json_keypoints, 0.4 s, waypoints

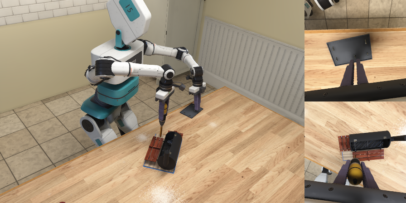R 456 -197 209, 0 0 -100, 0 -100 0, 36. L 518 220 39, 16 -4 -99, 24 97 0, 9. Base. Camera 935 -1310 1094, -37 75 -55, 88 48 6
{"right": {"points": [455.2, -196.1, 329.0, 455.5, -168.8, 208.9, 455.7, -224.6, 209.1]}, "left": {"points": [499.2, 224.5, 157.3, 521.9, 234.0, 39.0, 515.0, 205.9, 39.0]}, "base": [0.0, 0.0, 0.000]}

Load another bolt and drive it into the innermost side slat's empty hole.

{"right": {"points": [454.8, -195.9, 330.3, 455.3, -173.6, 210.1, 455.4, -219.6, 210.4]}, "left": {"points": [499.2, 227.2, 153.3, 522.3, 236.5, 35.0, 514.9, 207.9, 35.0]}}
